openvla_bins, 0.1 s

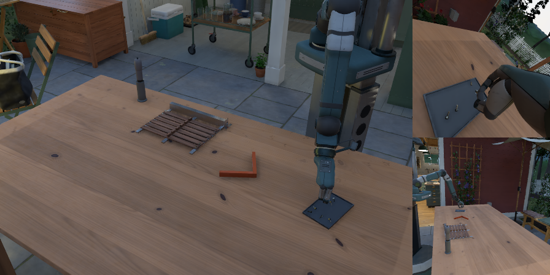R 371 197 1204, 7 86 50, -31 50 -81, 0, tips 18 39 106, 19 51 108, 7 45 63. Base. Camera 880, -1 -83 -55

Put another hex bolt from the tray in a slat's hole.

112 125 129 128 135 132 0 128 128 128 128 128 128 128 128 128 128 128 128
